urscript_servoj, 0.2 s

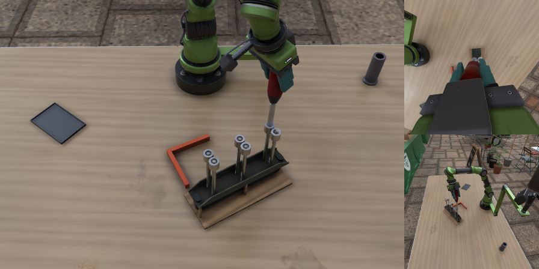R joints -11 20 6 64 -118 -127 119, 379 176 351, -20 28 -94, 81 58 0, 38. Camera 1025 34 956, -63 -2 -78, -1 100 -2
servoj([-0.1944, 0.3506, 0.1060, 1.1236, -2.0521, -2.2180, 2.0835])
rq_move(151)

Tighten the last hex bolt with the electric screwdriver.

servoj([-0.1934, 0.3533, 0.1048, 1.1244, -2.0542, -2.2147, 2.0779])
rq_move(177)
